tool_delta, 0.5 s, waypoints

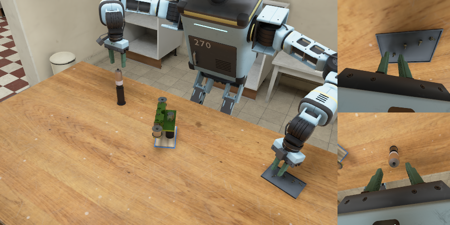R -231 621 1185, -1 100 0, -85 -1 53, 59. L 451 825 705, -16 99 -7, 44 1 -90, 23. Base. Camera 861, 2 61 79, 100 -3 0

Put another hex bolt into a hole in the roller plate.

L503502508501500506489
